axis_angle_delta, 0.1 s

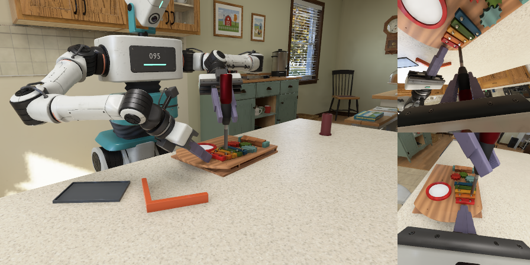R 526 -86 40, 2 77 -64, 100 -2 0, 0. L 561 -36 153, 66 -48 -58, 59 81 0, 29. Base. Camera 1026 -543 283, -73 63 -25, 66 75 -2

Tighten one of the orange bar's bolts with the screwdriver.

right position: 0.0 0.0 -0.3; rotation: -0.94 0.33 0.04 0.4; gripper: 0.4
left position: 0.0 0.0 0.1; gripper: 0.0
base: 0.0 0.0 0.0
